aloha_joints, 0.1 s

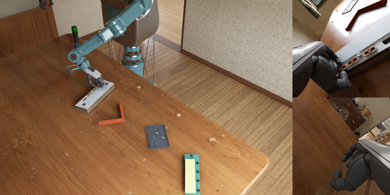R joints 44 98 -24 127 88 -60 22, 431 -370 262, 0 0 -100, 97 26 0, 15, tips 17 26 107, 17 68 108, 6 43 74. L joints 94 21 -122 60 86 -97 159, 538 325 23, -3 9 -100, 47 -88 -9, 9, tips 18 -30 107, 18 -64 107, 7 -43 74. Torso joints 254. Base. Camera 1206 1491 1044, -51 -57 -64, -74 68 -1
[1.647, 0.369, -2.136, 1.043, 1.502, -1.688, 2.771, 0.10, 0.018, -0.030, 0.107, 0.018, -0.064, 0.107, 0.007, -0.043, 0.074, 0.764, 1.702, -0.415, 2.212, 1.542, -1.042, 0.379, 0.16, 0.017, 0.026, 0.107, 0.017, 0.068, 0.108, 0.006, 0.043, 0.074, 0.254, 0.000, 0.000, 0.000]

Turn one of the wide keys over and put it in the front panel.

[1.647, 0.368, -2.136, 1.042, 1.503, -1.688, 2.770, 0.03, 0.018, -0.035, 0.107, 0.018, -0.060, 0.108, 0.007, -0.043, 0.074, 0.763, 1.701, -0.414, 2.211, 1.542, -1.043, 0.379, 0.16, 0.017, 0.025, 0.106, 0.017, 0.069, 0.108, 0.006, 0.043, 0.073, 0.254, 0.000, 0.000, 0.000]
